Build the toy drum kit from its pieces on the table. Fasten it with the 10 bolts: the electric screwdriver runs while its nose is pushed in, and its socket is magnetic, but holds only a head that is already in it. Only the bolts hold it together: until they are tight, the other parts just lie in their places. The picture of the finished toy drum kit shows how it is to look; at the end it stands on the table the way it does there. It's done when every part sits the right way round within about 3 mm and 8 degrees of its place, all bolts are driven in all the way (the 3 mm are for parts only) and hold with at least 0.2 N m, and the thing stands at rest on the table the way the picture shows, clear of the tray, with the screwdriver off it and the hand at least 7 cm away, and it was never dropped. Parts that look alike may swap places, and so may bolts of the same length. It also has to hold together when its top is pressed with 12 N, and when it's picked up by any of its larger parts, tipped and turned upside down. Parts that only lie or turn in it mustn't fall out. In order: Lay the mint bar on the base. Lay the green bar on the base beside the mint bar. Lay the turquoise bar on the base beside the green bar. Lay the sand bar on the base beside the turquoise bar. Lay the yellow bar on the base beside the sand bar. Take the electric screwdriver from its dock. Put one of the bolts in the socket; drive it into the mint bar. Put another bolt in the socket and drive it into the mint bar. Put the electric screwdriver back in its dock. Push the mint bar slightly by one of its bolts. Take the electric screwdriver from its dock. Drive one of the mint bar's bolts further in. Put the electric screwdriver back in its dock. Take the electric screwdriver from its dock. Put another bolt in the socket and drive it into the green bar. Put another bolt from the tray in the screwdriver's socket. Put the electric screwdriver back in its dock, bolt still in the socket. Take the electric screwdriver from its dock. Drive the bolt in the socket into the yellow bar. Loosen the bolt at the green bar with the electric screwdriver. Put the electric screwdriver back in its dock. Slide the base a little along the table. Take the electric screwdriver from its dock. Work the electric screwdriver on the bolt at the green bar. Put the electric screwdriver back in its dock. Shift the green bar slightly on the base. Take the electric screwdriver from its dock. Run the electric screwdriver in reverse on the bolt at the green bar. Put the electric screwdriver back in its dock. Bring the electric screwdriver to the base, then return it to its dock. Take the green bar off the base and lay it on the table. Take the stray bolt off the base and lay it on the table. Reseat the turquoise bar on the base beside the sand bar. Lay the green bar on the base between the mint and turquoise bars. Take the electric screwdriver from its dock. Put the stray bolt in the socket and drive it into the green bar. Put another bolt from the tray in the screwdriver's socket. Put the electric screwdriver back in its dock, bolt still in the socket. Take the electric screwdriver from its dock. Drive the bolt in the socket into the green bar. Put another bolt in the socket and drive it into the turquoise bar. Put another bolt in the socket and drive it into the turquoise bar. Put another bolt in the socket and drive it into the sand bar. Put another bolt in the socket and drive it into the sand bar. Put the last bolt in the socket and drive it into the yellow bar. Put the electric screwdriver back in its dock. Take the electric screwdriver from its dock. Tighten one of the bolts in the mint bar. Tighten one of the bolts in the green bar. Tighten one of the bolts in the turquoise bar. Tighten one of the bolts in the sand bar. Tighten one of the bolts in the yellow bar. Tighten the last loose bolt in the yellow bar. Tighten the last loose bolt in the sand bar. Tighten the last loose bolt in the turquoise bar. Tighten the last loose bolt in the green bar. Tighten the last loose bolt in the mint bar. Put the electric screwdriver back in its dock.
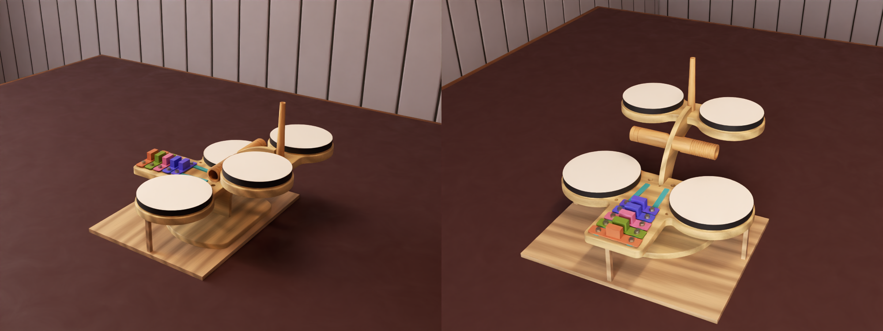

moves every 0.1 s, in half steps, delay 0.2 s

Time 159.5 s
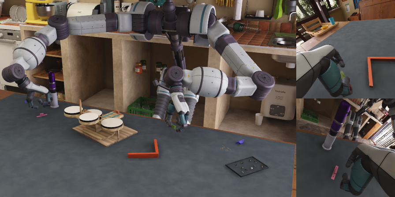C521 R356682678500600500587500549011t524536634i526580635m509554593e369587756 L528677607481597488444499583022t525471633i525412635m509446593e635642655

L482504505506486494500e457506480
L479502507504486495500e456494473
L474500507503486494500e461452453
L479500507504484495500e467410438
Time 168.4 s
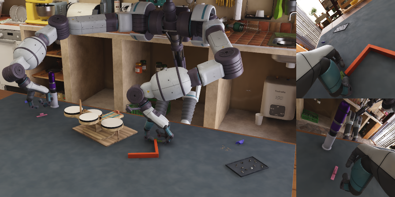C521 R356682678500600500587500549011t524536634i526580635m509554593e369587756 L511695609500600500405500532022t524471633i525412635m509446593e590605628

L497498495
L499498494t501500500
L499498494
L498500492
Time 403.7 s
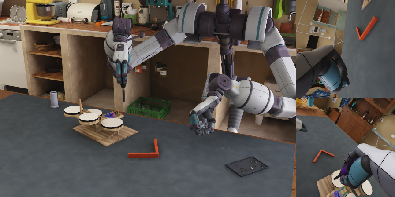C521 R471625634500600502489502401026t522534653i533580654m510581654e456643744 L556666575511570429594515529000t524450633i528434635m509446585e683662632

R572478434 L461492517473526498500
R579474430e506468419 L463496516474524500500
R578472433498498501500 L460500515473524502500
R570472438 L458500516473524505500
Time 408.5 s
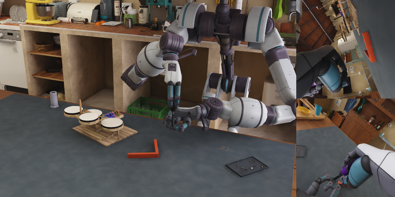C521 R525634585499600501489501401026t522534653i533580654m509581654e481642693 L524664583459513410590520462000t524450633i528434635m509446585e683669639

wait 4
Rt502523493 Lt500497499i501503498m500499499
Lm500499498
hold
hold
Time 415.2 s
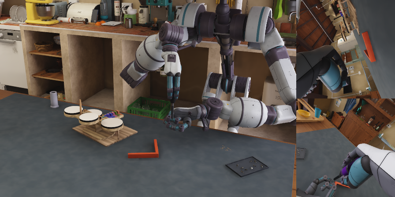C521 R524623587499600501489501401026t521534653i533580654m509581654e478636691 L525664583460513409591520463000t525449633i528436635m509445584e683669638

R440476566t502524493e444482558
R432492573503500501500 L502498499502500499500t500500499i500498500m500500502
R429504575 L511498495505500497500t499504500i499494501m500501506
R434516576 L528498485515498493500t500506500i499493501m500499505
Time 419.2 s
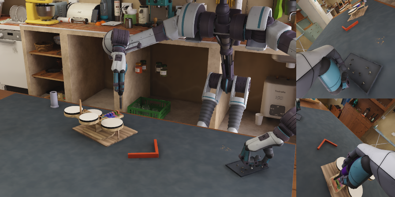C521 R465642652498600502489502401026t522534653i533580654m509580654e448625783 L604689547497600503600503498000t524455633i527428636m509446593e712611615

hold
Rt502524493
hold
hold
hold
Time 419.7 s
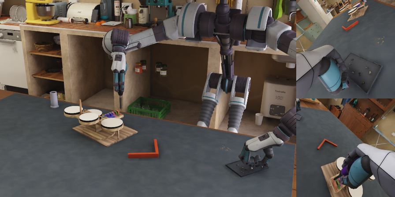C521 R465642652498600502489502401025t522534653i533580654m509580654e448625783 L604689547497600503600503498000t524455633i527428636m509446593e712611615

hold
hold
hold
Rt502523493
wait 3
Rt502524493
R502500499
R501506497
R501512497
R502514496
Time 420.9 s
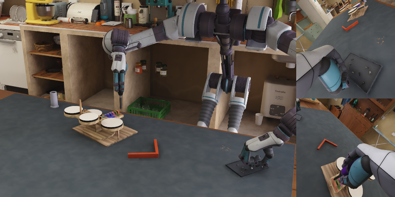C521 R465643652498600502489502401025t522534653i533580654m509580654e448625783 L604689547497600503600503498000t524455633i527428636m509446593e712611615

R502512496
R501506497t502523493
hold
R500498500
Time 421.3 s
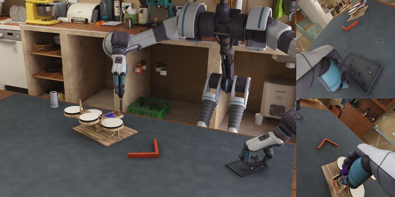C521 R465645651498600502489502401025t522534653i533580654m509580654e449627783 L604689547497600503600503498000t524455633i527428636m509446593e712611615

hold
hold
Rt502524493
hold
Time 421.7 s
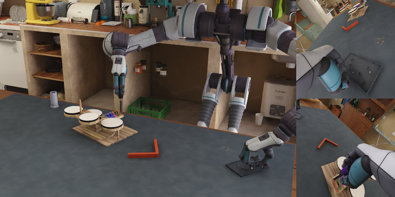C521 R465646651498600502489502401026t522534653i533580654m509580654e449627783 L604689547497600503600503498000t524455633i527428636m509446593e712611615

R500500500
hold
R501500502
R501500502t502523493
R500500500
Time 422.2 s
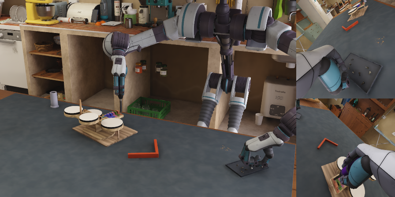C521 R465646651498600502489502401025t522534653i533580654m509580654e449627783 L604689547497600503600503498000t524455633i527428636m509446593e712611615

R500500500
R500500500
R500500500
R500500500
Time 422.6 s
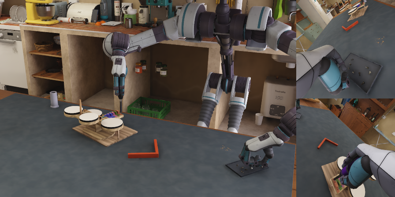C521 R465647651498600502489502401026t522534653i533580654m509580654e449627783 L604689547497600503600503498000t524455633i527428636m509446593e712611615

hold
R501500502
R500500500
hold
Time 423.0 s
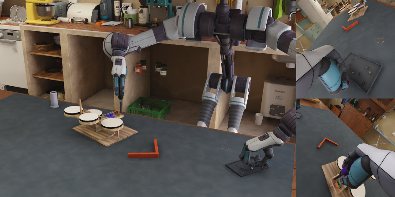C521 R465647651498600502489502401026t522534653i533580654m509580654e449627783 L604689547497600503600503498000t524455633i527428636m509446593e712611615

hold
hold
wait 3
R501500502
hold
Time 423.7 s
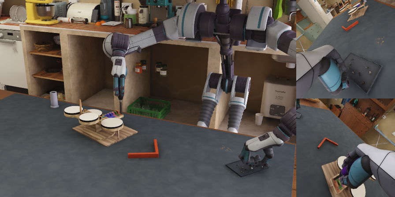C521 R465647651498600502489502401026t522534653i533580654m509580654e449627783 L604689547497600503600503498000t524455633i527428636m509446593e712611615

R500502500
hold
R500500500499500498500
Rt502524493
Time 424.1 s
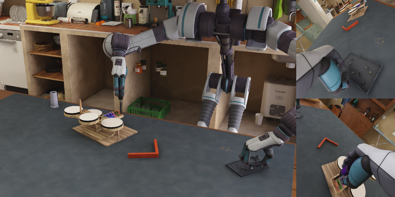C521 R465647651498600502489502401025t522534653i533580654m509580654e449627783 L604689547497600503600503498000t524455633i527428636m509446593e712611615

hold
hold
hold
hold
hold
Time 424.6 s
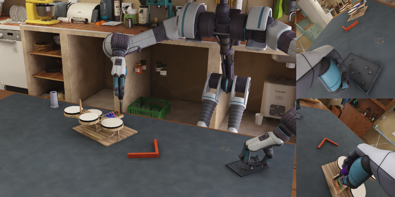C521 R465647651499600501489501401025t522534653i533580654m509580654e449627784 L604689547497600503600503498000t524455633i527428636m509446593e712611615

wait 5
R502498499
R501496497t502523493
R497496499501502502500
R495496503
R496496505
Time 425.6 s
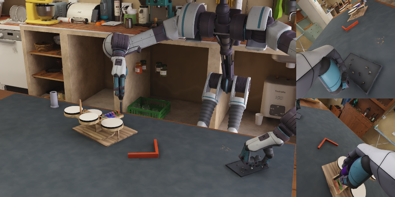C521 R465647651499600502489502401026t522534653i533580654m509580654e449627783 L604689547497600503600503498000t524455633i527428636m509446593e712611615

hold
hold
hold
hold
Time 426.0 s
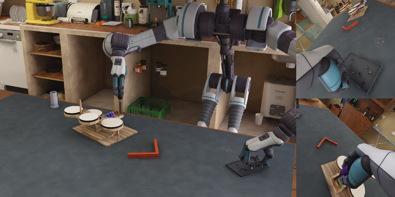C521 R464647652498600502488502401025t522534653i533580654m509580654e449627784 L604689547497600503600503498000t524455633i527428636m509446593e712611615

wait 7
Ri498488496
hold
R500500500t502524493
hold
R500500500
R500500500
hold
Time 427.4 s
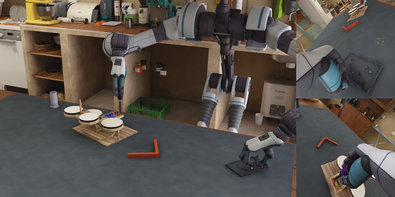C521 R464648652498600502488502401025t522534653i533579654m509580654e449627784 L604689547497600503600503498000t524455633i527428636m509446593e712611615

R501502502
hold
R501500502
R501500502
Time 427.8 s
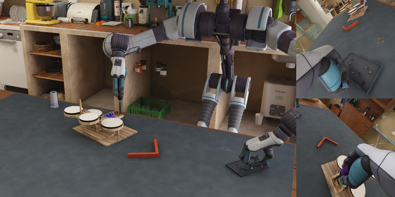C521 R464648652498600502489502401025t521534653i533579654m509580654e449627784 L604689547497600503600503498000t524455633i527428636m509446593e712611615

R498502501
hold
R497502499
R498500497
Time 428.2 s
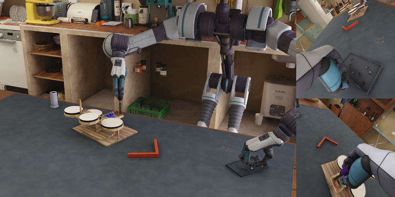C521 R464648652498600502489502401025t521534653i533579654m509580654e449627785 L604689547497600503600503498000t524455633i527428636m509446593e712611615

hold
R502500496
R503500498
R504500500
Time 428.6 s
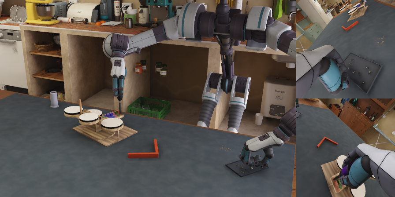C521 R464649651499600502488502401025t521534653i533579654m509580654e449627784 L604689547497600503600503498000t524455633i527428636m509446593e712611615

hold
R504498502
R502500503
R499500503
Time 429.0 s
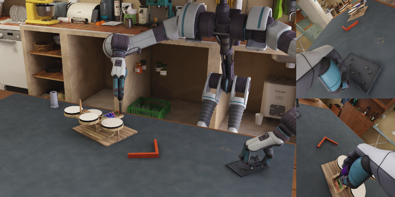C521 R465648652498600502488502401025t521534653i533579654m509581654e449627784 L604689547497600503600503498000t524455633i527428636m509446593e712611615

R497498502
R496500500
hold
R497500499
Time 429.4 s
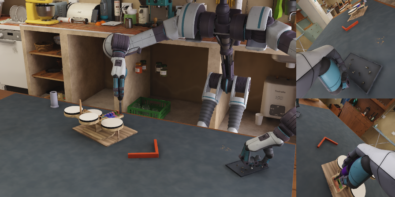C521 R464649652498600502489502401025t521534653i533579654m509580654e449627785 L604689547497600503600503498000t524455633i527428636m509446593e712611615

R498500497
R500500496
R502500496
R503500498
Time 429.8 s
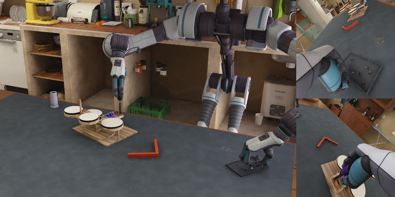C521 R464649651498600502489502401025t521534653i533579654m509580654e449627784 L604689547497600503600503498000t524455633i527428636m509446593e712611615

hold
R503500501
Rt503525493
R501498502
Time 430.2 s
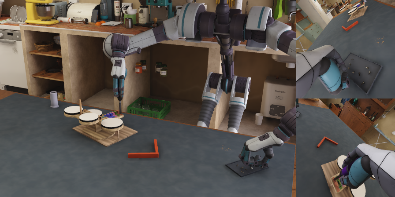C521 R464649651498600502488502401025t521534653i533579654m509580654e449627783 L604689547497600503600503498000t524455633i527428636m509446593e712611615

R499500503
hold
R498500501t503524493
R499498498i498489497
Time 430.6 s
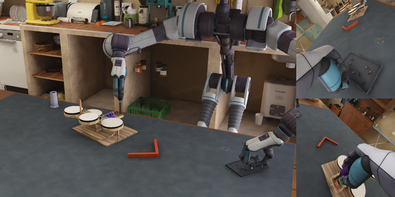C521 R464648652498600502489502401025t521534653i533579654m509581654e449627784 L604689547497600503600503498000t524455633i527428636m509446593e712611615

hold
hold
hold
R500500500
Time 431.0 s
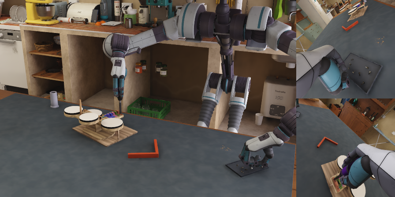C521 R464648652498600502488502401025t521534653i533580654m509580654e449627784 L604689547497600503600503498000t524455633i527428636m509446593e712611615

Rt503523493
Re497490507
hold
hold
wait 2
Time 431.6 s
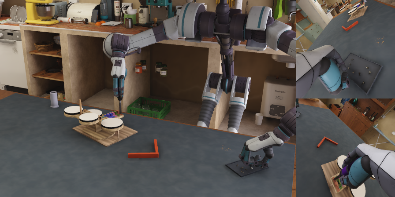C521 R464648652498600502488502401026t521534653i533580654m509580654e449626784 L604689547497600503600503498000t524455633i527428636m509446593e712610615

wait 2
Rt503524493
hold
R500504500
R500508500
R500510500
R500510500
R500510500
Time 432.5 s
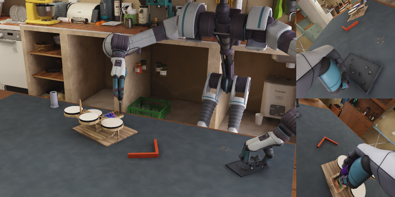C521 R464649652498600502488502401025t522534653i533580654m509580654e449626785 L604689547497600503600503498000t524455633i527428636m509446593e712610615

hold
hold
R499508498
hold
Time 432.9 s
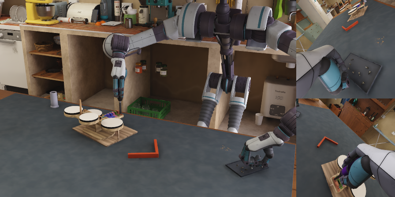C521 R464649652498600502488502401025t522534653i533580654m509580654e449626785 L604689547497600503600503498000t524455633i527428636m509446593e712610615

R500508500
hold
hold
R500504500
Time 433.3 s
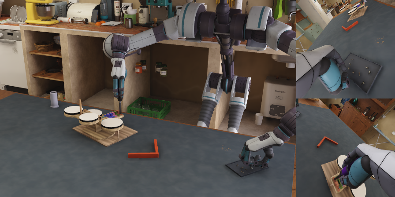C521 R464650652498600502488502401025t522534653i533580654m509580654e449626785 L604689547497600503600503498000t524455633i527428636m509446593e712610615

R500500500
R500498500
hold
R500498500
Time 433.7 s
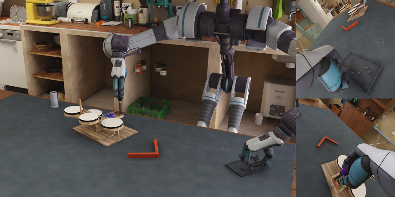C521 R464649652498600502489502401025t522534653i533580654m509580654e449626785 L604689547497600503600503498000t524455633i527428636m509446593e712610615

hold
R500496500
R500494500
R500492500t502523493
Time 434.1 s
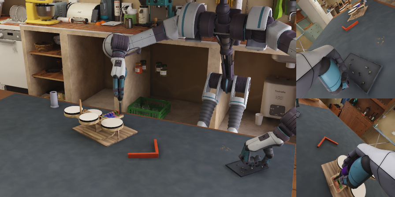C521 R464649652498600502489502401026t522534653i533580654m509580654e449626785 L604689547497600503600503498000t524455633i527428636m509446593e712610615

R502488499
hold
hold
hold
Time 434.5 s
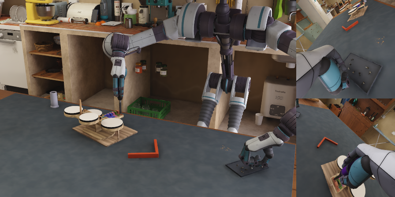C521 R464647652498600502488502401026t522534653i533580654m509580654e449626784 L604689547497600503600503498000t524455633i527428636m509446593e712610615

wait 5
R498496501
R499492503
R499484503
R499476503
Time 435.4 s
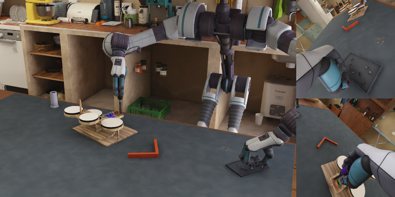C521 R464647652498600502488502401026t522534653i533580654m509580654e449625784 L604689547497600503600503498000t524455633i527428636m509446593e712610615

R500474500
R502480499
R502488499
hold
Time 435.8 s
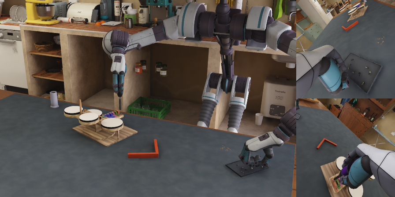C521 R464643652498600502489502401026t522534653i533580654m509580654e448624783 L604689547497600503600503498000t524455633i527428636m509446593e712610615

hold
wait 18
Rt501523493
hold
hold
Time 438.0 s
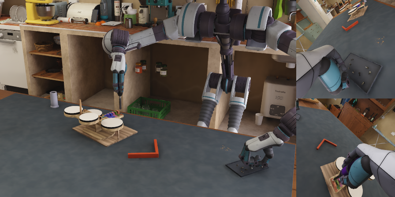C521 R464643652498600502489502401026t522534653i533580654m509580654e448624783 L604689547497600503600503498000t524455633i527428636m509446593e712610615

hold
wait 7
Rt503523494
hold
hold
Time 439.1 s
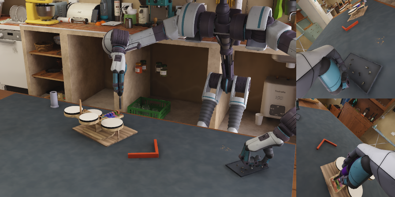C521 R464643652498600502489502401026t521534653i533580654m509581654e448624783 L604689547497600503600503498000t524455633i527428636m509446593e712610615

Ri499489497
Rt502522494i499490497
Rm500490496
Rt502521494 L501500502
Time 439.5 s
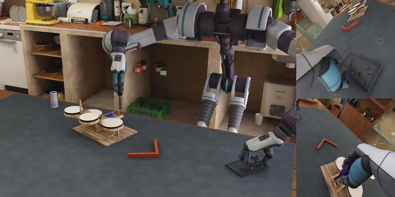C521 R464643652498600502488502401025t521534653i533580654m509581654e448624783 L604689547497600503600503498000t524455633i527428636m509446593e712610615

L501502506502502499500
Rt502520494 L500506512
L499512522500506500500
L501518528500508500500
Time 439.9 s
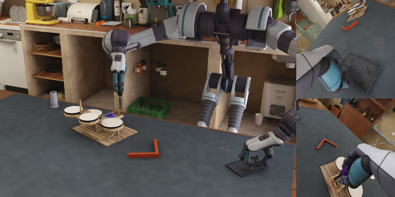C521 R464642652498600502488502401026t521534653i534579654m509581654e448624783 L604689548498600504600502497000t524455633i527428636m509446593e712611615

Rt502521494 L501520528500506500500
L501518521500504500500
L502516511
L502516503
